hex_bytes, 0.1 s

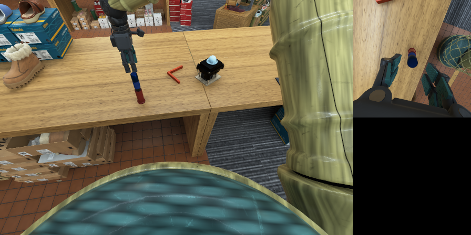R -211 404 601, 0 100 -1, 15 -1 -99, 62. Base. Camera 656, 0 81 59, 100 0 0

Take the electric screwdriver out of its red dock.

7FE80285F800800800718800800800
